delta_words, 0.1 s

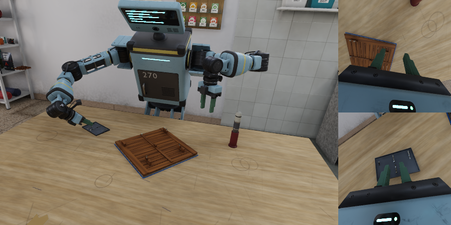R -436 589 1121, 53 63 57, 73 0 -68, 26. L 201 402 965, 0 100 -1, 58 0 -82, 50. Base. Camera 646, 2 41 91, 100 -4 0

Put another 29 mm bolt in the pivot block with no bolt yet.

R down 10 away 2 close 14 B500500500
